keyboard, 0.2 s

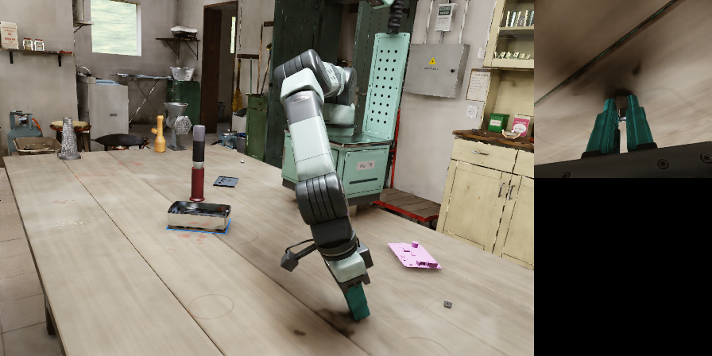R 194 401 627, 40 91 7, -16 0 99, 14. Camera 420, 2 27 96, 100 -8 0

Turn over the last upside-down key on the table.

> r1 s1 z16
